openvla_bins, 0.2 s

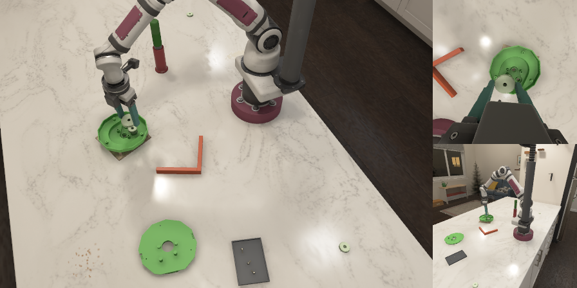R -258 -76 1111, 1 54 84, -85 -44 29, 46. Camera 943, -1 -61 -80

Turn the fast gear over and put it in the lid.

123 123 133 126 116 104 116
